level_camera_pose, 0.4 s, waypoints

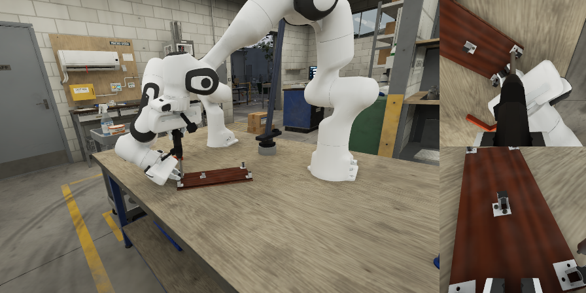R -202 377 810, 83 56 -4, -5 0 -100, 14. L -173 184 753, -17 97 18, -74 0 -67, 28. Camera 1168, -2 30 95, 100 7 0
R449594453583556496495500400014 L457546438483597518426500433028

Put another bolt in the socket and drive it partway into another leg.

R450595453583556495494500400014 L456551439483597518426500433000
